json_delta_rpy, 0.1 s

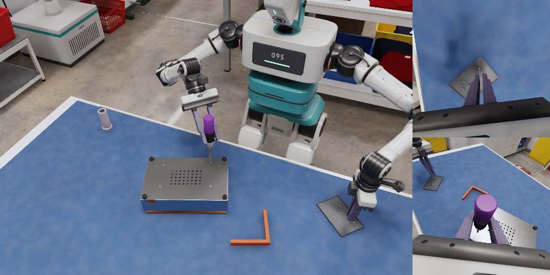R 507 -94 239, 46 53 -71, 76 -65 0, 36. L 457 416 52, 2 -4 -100, 95 31 1, 9. Base. Camera 1268 360 1111, -61 -38 -70, -49 87 -5

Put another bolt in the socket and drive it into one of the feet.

{"right": {"grip": 0.00}, "left": {"position": {"x": 0.0, "y": -0.2, "z": -1.3}}}
